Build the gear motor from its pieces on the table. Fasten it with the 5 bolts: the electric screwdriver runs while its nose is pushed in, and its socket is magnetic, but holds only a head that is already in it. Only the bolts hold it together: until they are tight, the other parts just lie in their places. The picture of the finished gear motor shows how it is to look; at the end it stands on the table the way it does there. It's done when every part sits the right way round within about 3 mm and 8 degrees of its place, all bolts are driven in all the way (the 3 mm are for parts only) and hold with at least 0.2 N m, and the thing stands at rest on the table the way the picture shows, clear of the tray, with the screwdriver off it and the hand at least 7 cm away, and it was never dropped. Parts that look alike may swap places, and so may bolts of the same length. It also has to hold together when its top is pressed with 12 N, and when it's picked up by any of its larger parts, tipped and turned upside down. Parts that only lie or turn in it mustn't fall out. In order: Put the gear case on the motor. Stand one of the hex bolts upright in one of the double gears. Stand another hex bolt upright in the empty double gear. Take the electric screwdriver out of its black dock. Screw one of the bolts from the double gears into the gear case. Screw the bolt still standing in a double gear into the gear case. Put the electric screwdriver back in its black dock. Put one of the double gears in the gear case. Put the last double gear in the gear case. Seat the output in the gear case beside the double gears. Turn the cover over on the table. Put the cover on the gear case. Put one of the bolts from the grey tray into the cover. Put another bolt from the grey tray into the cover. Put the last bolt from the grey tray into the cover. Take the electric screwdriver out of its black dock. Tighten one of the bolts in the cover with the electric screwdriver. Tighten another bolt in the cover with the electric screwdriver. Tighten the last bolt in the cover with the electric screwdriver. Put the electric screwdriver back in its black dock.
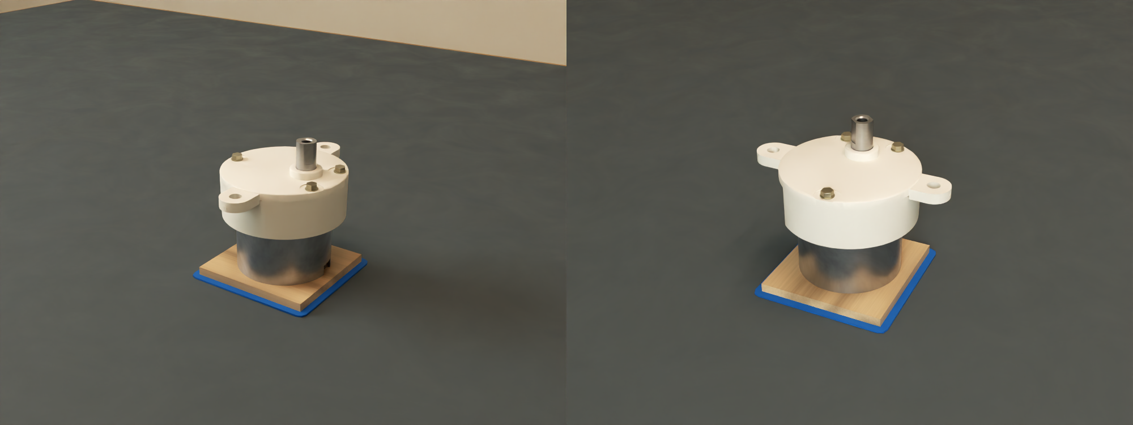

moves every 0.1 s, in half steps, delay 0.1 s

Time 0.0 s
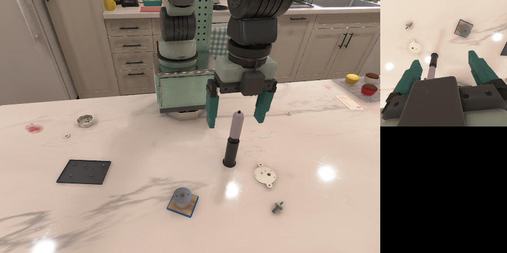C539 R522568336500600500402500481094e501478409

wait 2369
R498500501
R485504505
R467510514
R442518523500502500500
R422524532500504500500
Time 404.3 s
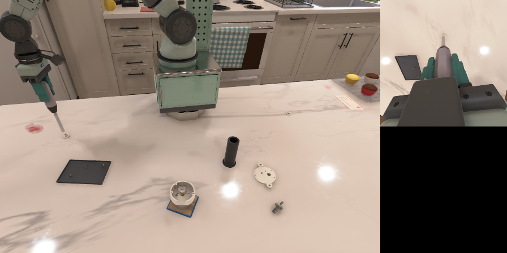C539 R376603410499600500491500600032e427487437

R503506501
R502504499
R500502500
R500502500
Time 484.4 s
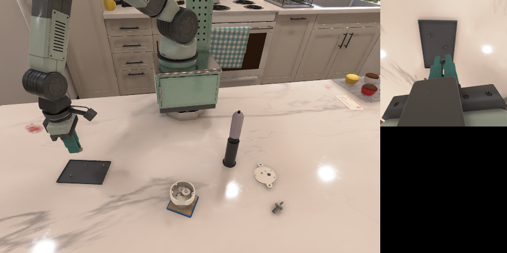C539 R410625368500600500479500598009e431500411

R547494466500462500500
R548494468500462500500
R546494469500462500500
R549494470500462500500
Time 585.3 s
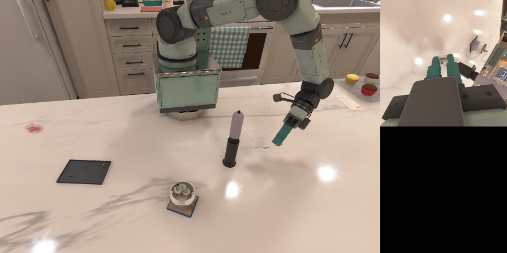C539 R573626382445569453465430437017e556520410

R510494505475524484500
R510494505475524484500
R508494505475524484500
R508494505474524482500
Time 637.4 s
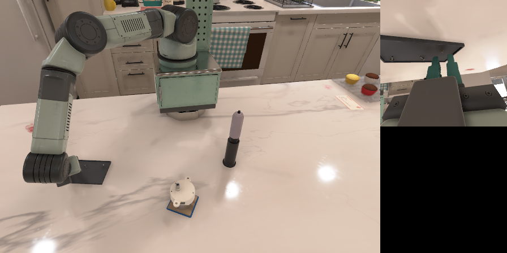C539 R401641361470577557411500454017e429544390

R498512501500504500500
R499516503
R500512500
R500510500
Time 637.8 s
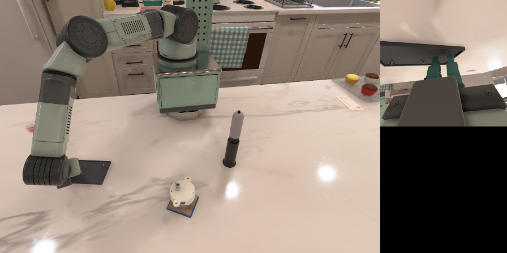C539 R401644362471576558410500456017e429547390

R500506500
R500504500
R500502500500500500484
hold
hold
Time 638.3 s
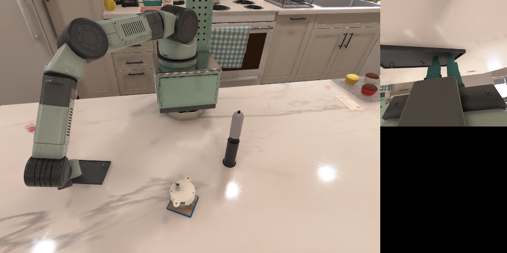C539 R401645362471576558410500456017e429548389

hold
hold
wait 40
R500494500
R502476499
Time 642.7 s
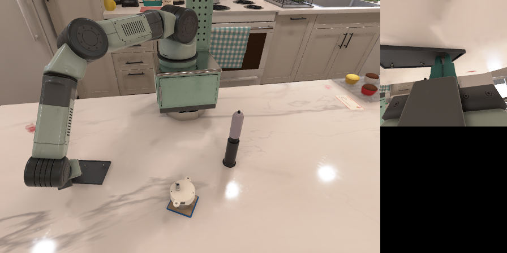C539 R401645362471576558410500456006e429548389

R508458499494500496500
R521450494485498488500
R533450492479496482500
R543456489474496480500
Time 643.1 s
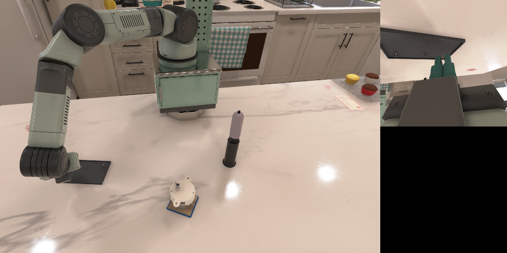C539 R404636361475582552411501454006e426534394

R548460487471496479500e473432550
R552466485470494477500
R557468486470494477500
R561468487468494477500
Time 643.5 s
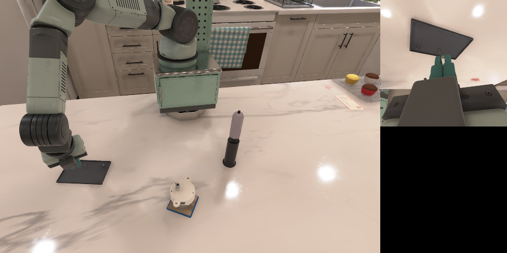C539 R413629358485593535413505451006e422524402

R565470487471494479500
R571472485471494479500e483466547
R575476484469492479500
R577478483468492477500
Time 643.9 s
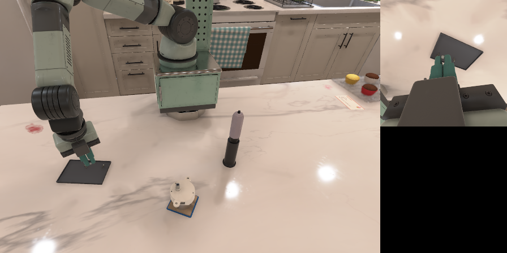C539 R429622355501600510417506445006e419512414

R581480484468492477500
R586484484469492479500
R591488482469492479500e492494520
R596492483469492479500
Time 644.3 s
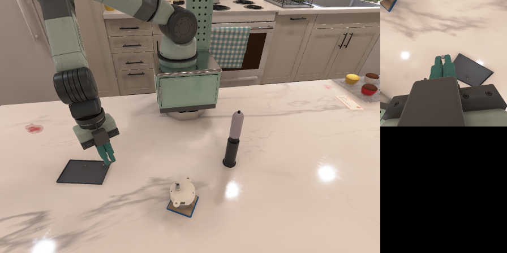C539 R445618352514598490421505439006e417509419

R600496483469492479500
R602502482470492481500e523488475
R596510484470492483500
R590518489475492484500
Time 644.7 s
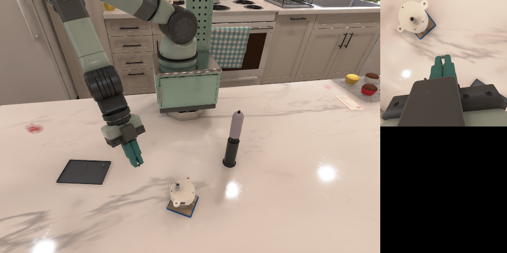C539 R466617348529591469425502434006e420507417

R578520491480494486500e624454413
R569524490481496490500
R555530489485498493500
R538536493490498495500
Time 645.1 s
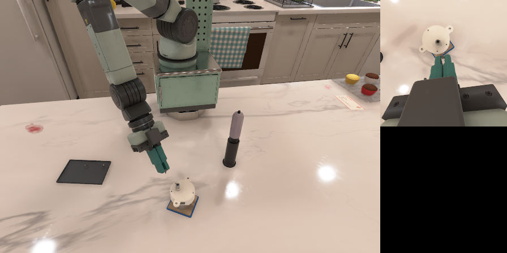C539 R484622346540580456428498430006e446501397

R518536496
R506528498
hold
hold
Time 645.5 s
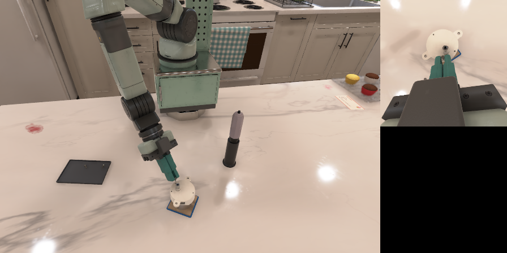C539 R488629345542578454429497430006e448505392

hold
hold
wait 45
R500504500
R500506500
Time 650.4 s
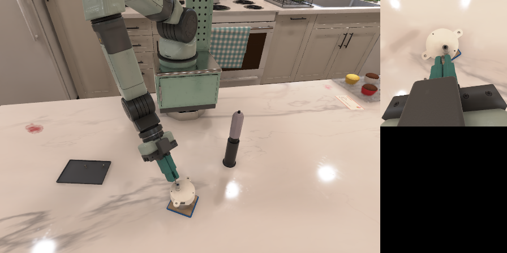C539 R488629345542578454429497430006e448506392

R500508500
R500506500
R500506500
R500504500
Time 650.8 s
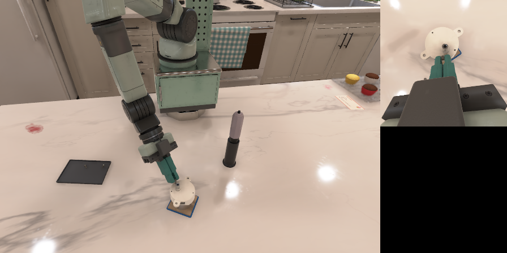C539 R488630345542578454429497430006e448507391

R500504500
R500504500
hold
hold
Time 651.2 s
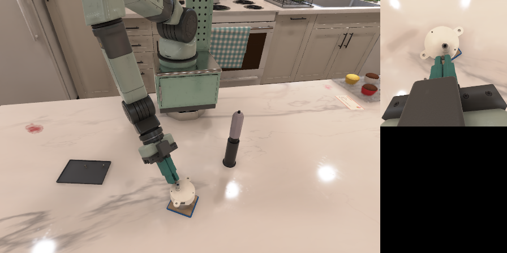C539 R488631345542578454429497430006e448507391

hold
hold
hold
hold
hold
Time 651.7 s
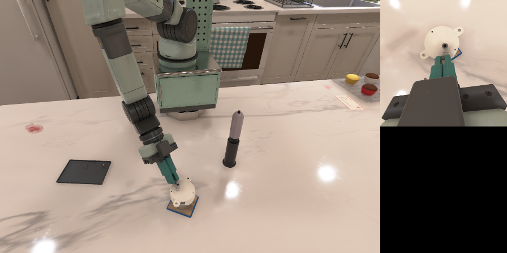C539 R488631345542578454429497430006e448507391

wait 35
R500502500
R500504500
R501506502
hold
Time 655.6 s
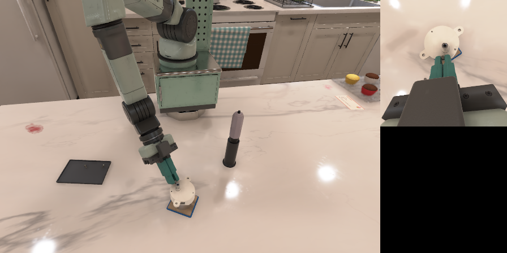C539 R488632345542578454429497430006e449508390

R500502500500500500514
R500502500500500500507
hold
hold
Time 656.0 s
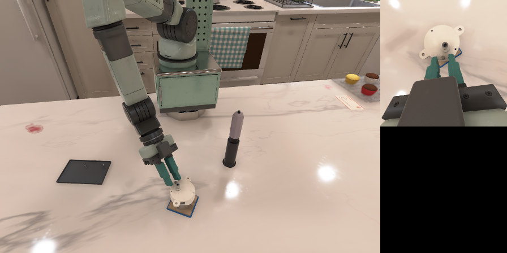C539 R488632345542578454429497430014e449508390

hold
hold
hold
hold
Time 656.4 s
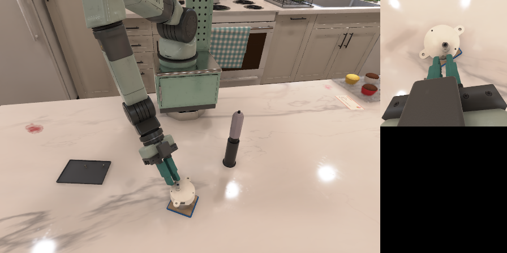C539 R488632345542578454429497430013e449508390

hold
hold
hold
hold
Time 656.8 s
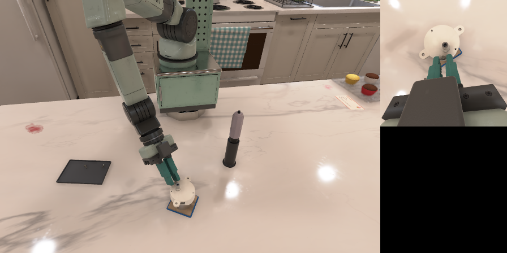C539 R488632345542578454429497430013e449508390

hold
hold
hold
hold
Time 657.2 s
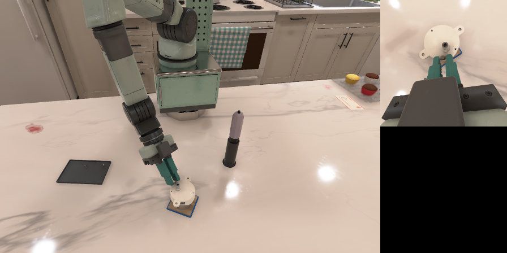C539 R488632345542578454429497430013e449508390

hold
hold
hold
hold
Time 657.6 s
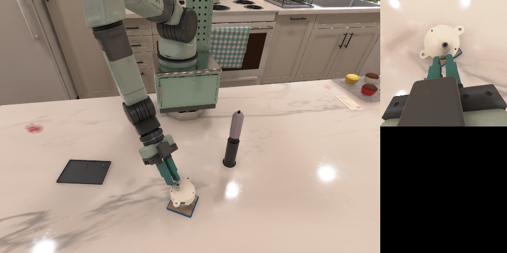C539 R488632345542578454429497430013e449508390

hold
hold
hold
hold
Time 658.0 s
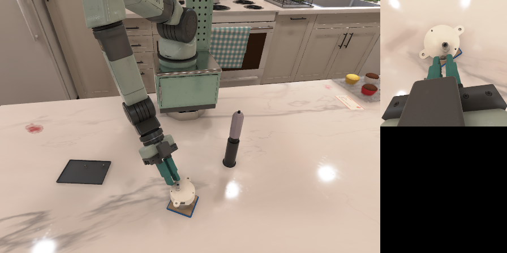C539 R488632345542578454429497430013e449508390

hold
hold
hold
hold
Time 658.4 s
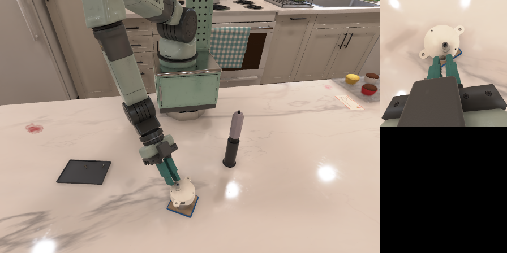C539 R488632345542578454429497430013e449508390

hold
hold
hold
hold
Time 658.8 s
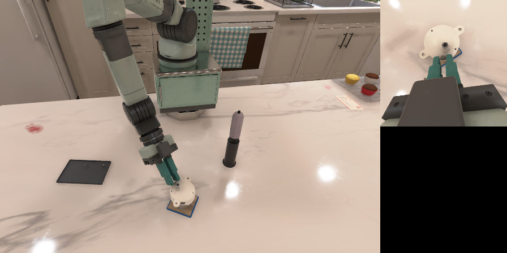C539 R488632345542578454429497430013e449508390

hold
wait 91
R500494500
R500478500
R496462501
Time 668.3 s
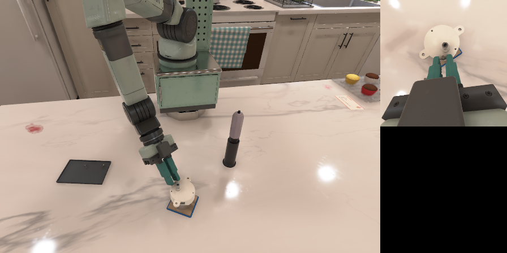C539 R488632345542578454429497430013e449508390

R481452507494502502500
R462452514485506501503
R435462521477512502500
R416476526471514502500
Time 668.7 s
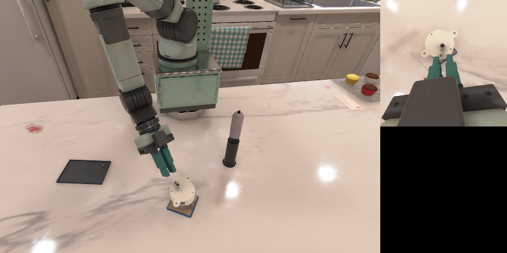C539 R482622347540575447426491433015e447499398

R400486530471516502500
R393494534475514501500
R393502534480512497500
R393508534485510495500
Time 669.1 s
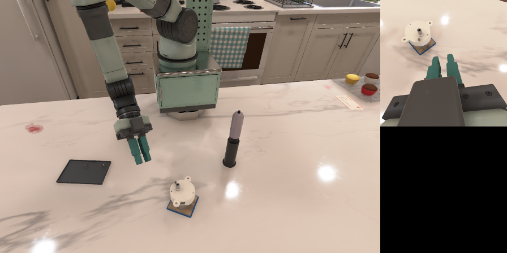C539 R464619353533564431421479443016e438500403

R391514535494508494500
R393520534502506493500
R394528532508504493500
R393534532512502491500
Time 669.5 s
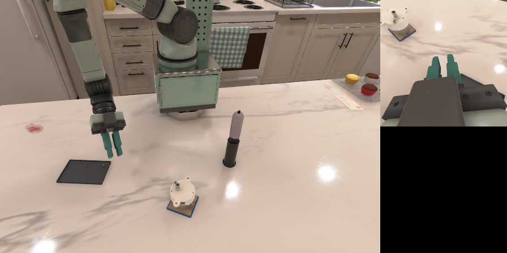C539 R438622361531559426416481449016e421508416

R398540530517500489500
R404548528524498489500
R421556522524498491500
R440560515519498493500
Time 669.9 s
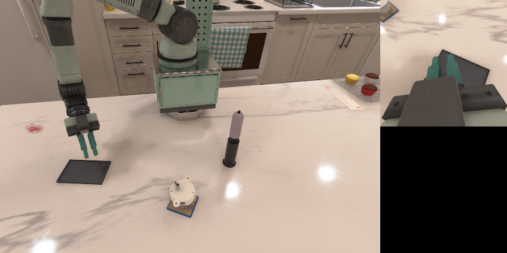C539 R417632367536566435415494447016e415516416

R469552507509500497500
R490538502
R500520500
R500506500500500500500
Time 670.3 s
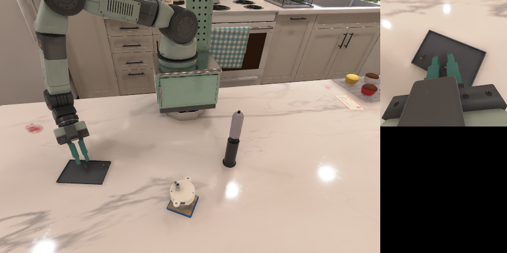C539 R411641369539569439416500446016e413523415

hold
hold
hold
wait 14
R502506499
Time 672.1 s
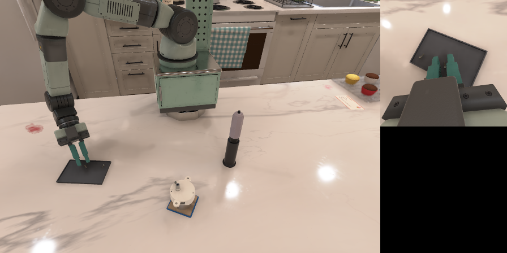C539 R411642369539569439416500446016e413524414

R502514499
R500514500
R500508500
R500506500
